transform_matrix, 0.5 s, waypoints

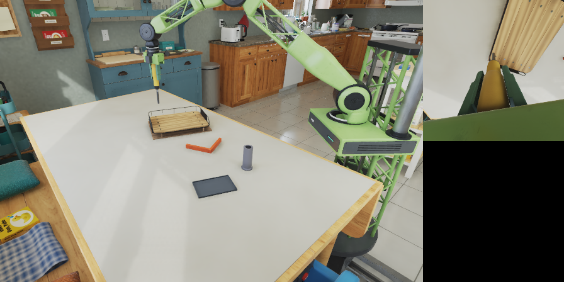R 990 -299 249, 0 -1 -100, -77 64 -1, 34. Base. Camera 723 1107 600, -2 -88 -47, -100 3 -1
matrix: -0.637 -0.771 -0.002 0.990 -0.771 0.637 -0.013 -0.299 0.011 -0.007 -1.000 0.249; gripper: 0.034
base: 0.000 0.000 0.000

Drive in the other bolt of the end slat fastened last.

matrix: -0.634 -0.773 0.003 0.989 -0.773 0.634 -0.010 -0.299 0.006 -0.008 -1.000 0.251; gripper: 0.000
base: 0.006 -0.008 0.012
